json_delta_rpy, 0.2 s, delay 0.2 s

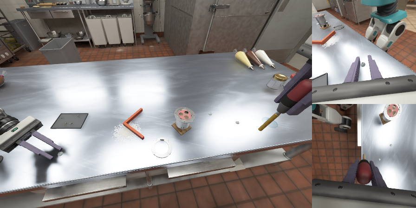R 384 -368 263, 0 0 -100, 100 2 0, 36. L 350 404 29, -31 -81 -51, -93 36 0, 27. Base. Head 0 45. Camera 151 0 499, 71 0 -71, 0 -100 0

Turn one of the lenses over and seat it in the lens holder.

{"right": {"grip": 0.20}, "left": {"position": {"x": 4.1, "y": -3.3, "z": -4.1}, "rotation": {"roll": -0.3, "pitch": 0.0, "yaw": 0.0}, "grip": 0.20}}
